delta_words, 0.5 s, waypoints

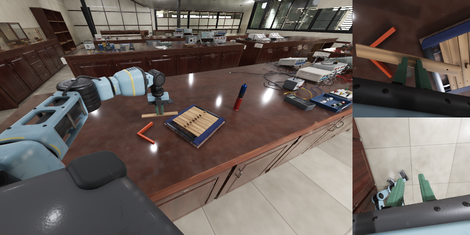R 456 378 -217, 0 100 0, 53 0 -85, 31. L -98 416 569, 0 100 0, 99 0 16, 17. Base. Head 38 39. Camera 540, 0 62 78, 100 0 0

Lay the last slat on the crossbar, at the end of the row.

R right 0 tipaway 0 L right 107 down 37 near 31 cw 43 close 16 B500500500 E499500
